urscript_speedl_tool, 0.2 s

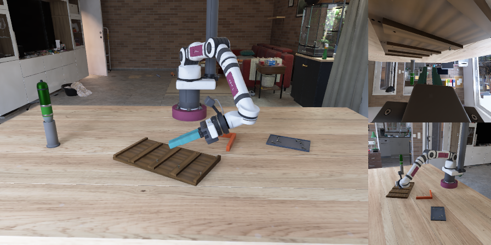R -35 334 733, -92 39 -3, 0 -7 -100, 12. Camera 410, 0 34 94, 100 0 0

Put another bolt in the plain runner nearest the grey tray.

speedl(in_tool([0.050, -0.064, -0.219, -0.18, 0.48, 0.37]), a=5)
rq_move(185)
